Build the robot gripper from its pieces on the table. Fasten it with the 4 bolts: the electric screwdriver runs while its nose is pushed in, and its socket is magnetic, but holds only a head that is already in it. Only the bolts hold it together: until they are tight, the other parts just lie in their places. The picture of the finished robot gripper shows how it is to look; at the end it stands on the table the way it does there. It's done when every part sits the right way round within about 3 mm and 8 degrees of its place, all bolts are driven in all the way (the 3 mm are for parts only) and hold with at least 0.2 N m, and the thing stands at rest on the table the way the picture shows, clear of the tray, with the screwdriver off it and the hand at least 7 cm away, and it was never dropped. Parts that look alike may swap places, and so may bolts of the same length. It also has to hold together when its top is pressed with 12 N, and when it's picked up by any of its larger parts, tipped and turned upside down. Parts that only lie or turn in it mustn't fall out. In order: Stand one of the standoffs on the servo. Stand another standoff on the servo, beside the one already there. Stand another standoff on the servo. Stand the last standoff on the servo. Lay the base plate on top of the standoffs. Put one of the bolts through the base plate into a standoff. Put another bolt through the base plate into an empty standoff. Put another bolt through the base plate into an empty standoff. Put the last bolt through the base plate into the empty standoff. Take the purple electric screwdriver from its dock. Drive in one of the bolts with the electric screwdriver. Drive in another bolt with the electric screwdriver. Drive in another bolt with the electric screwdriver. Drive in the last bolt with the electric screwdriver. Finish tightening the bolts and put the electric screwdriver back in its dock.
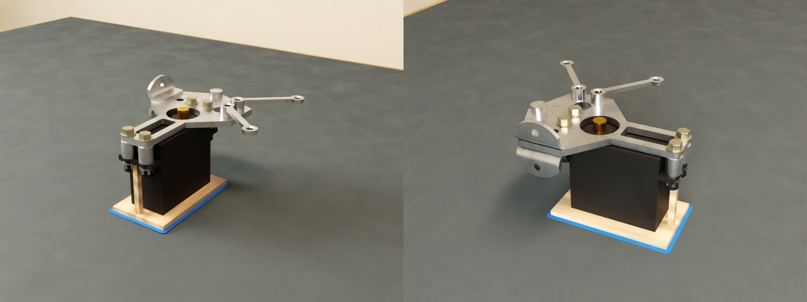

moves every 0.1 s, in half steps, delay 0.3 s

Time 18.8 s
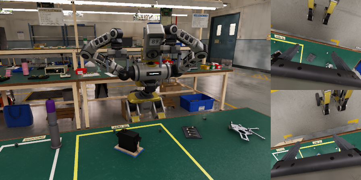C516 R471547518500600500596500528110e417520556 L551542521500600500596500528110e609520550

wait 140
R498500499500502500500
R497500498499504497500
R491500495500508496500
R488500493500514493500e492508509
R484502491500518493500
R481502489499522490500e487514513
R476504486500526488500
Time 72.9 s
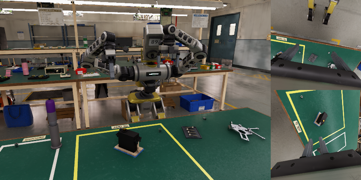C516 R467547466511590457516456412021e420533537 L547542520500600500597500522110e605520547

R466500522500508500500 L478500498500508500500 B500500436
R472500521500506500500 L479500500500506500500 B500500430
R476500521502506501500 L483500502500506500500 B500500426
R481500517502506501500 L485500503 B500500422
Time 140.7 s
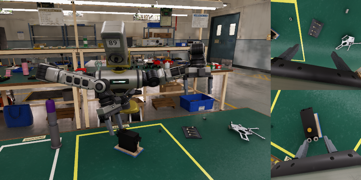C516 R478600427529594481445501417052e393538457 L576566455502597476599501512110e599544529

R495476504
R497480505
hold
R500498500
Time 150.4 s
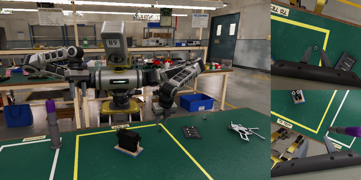C516 R428567455505597476442484421052e358532489 L531607457490594533596500529030e582537491

hold
hold
hold
hold
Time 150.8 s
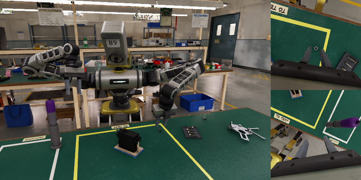C516 R422565458503597476442482421052e355534493 L531608457490594533596500529030e582538491

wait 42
L502502501
L502512501
L501522503
L499528502e499504495
L501530503
L500528500
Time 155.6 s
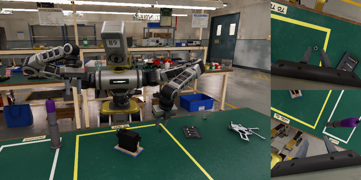C516 R422565458503597476442482421052e355534493 L531610457490594533596500528030e583538491

L500522500e502518497
L500512500
hold
hold
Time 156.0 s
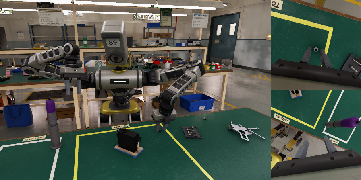C516 R422565458503597476442482421052e355534493 L531616457490594533596500528030e582540490

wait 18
L499502497
L499502497500500500481
L499502497
hold
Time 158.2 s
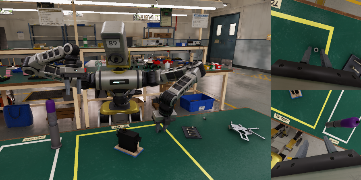C516 R422565458503597476442482421052e355534493 L531616457490594533596500528030e583541490

L500500500500500500496
hold
hold
hold
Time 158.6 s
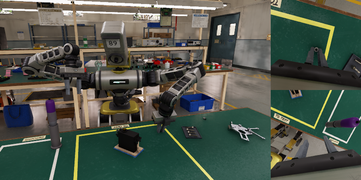C516 R422565458503597476442482421052e355534493 L531617457490594533596500528014e582542489

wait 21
L500494500
L500478500
L498458496500498500500
L494444487500492500500
L486436473498484499500
L472432456498476499500
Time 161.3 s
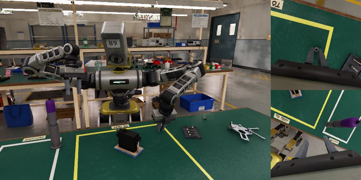C516 R422565458503597476442482421052e355534493 L531614457490594533596500529014e583541490

L460430442498470499500e460466474
R500500500 L451434429498466499500
L444442421498464499500
L441454414500464500500
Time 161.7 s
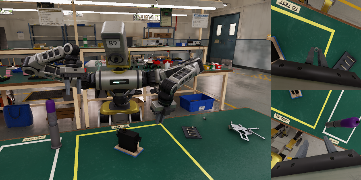C516 R422565458503597476442482421052e355534493 L527600449486594530591500542014e580536489

L441466412499462502500
L442482410499460502500e425500454
L448502419499460502500
L461528436500466500500
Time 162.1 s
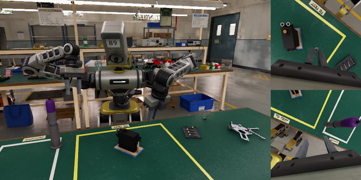C516 R422565458503597476442482421052e355534493 L515588432479594526577500564014e567531480

L478544459502476501500
L491546481
L498534496
L502518501497500501500
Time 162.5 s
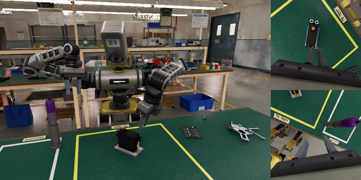C516 R422565458503597476442482421052e355534493 L505590417473594520557499582014e553534471

hold
L500500500
hold
hold
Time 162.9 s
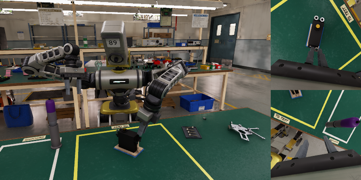C516 R422565458503597476442482421052e355534493 L504596415471594518555500584014e552537469

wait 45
L499502502502500501500
L497506501
L498508499
L498510499
L500510500
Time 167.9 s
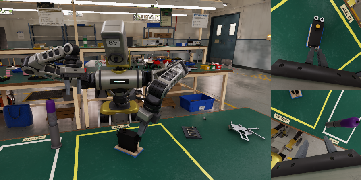C516 R422565458503597476442482421052e355534493 L504596415471594519555500584014e552537469

L500510500
L500510500
L500508500
L499504502
